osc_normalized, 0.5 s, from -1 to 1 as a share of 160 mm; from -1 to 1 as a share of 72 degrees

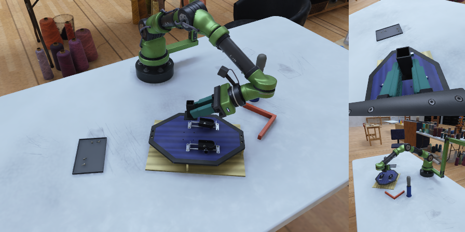R 442 -74 148, -51 -70 -50, -81 59 1, 23. Camera 1015 -469 768, -64 36 -68, 49 87 -1

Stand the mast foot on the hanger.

[0.075, -0.073, -0.353, -0.033, 0.024, 0.011, 0.72]
